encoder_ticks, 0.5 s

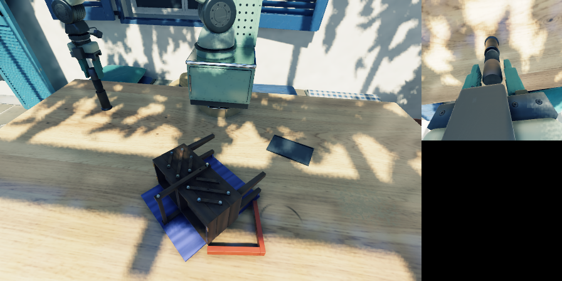R joints 70 43 -12 102 13 36 -89, 97 -515 160, 0 0 -100, 0 -100 0, 44. Camera 816 61 502, -74 -9 -66, -14 99 1
2845,2538,1916,3207,2196,2462,1037,44

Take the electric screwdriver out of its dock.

2855,2584,1930,3205,2204,2417,1030,45
